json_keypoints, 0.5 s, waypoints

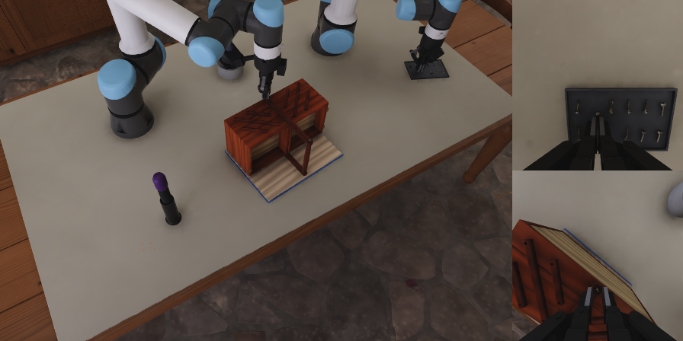R 330 -39 208, 0 0 -100, -73 68 0, 13. L 359 631 29, -1 0 -100, 42 91 0, 2. Camera 1093 -509 1119, -48 27 -83, 49 87 0
{"right": {"points": [330.1, -38.8, 327.5, 342.4, -50.5, 207.6, 318.1, -27.8, 207.5]}, "left": {"points": [359.9, 631.1, 148.8, 363.8, 640.8, 28.8, 354.7, 621.1, 28.8]}}

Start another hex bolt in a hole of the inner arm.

{"right": {"points": [330.5, -38.3, 333.2, 342.4, -50.1, 213.2, 318.3, -27.6, 213.2]}, "left": {"points": [360.6, 630.3, 158.8, 364.2, 639.3, 38.7, 355.8, 621.2, 38.8]}}
